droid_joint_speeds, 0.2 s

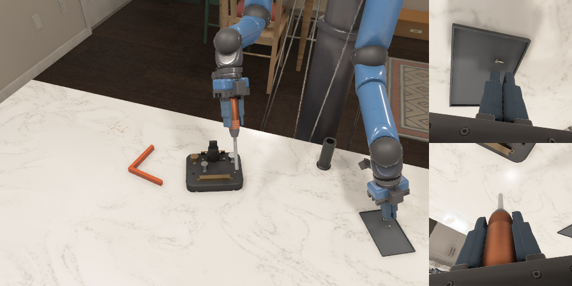R joints -29 8 100 15 -79 -57, 498 76 1001, 30 45 -84, -95 12 -27, 32. L joints 44 -5 83 -18 -71 22, 282 502 805, -10 31 -95, -87 44 24, 6. Torso joints 816. Base. Camera 1082 658 1674, -49 -55 -68, -75 66 0

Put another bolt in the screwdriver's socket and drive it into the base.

[0.01, -0.01, -0.10, 0.15, 0.36, -0.08, 1.00, 0.19, 0.11, -0.03, 0.37, -0.15, -1.88, 0.92, 0.000, 0.000, 0.000, 0.00]
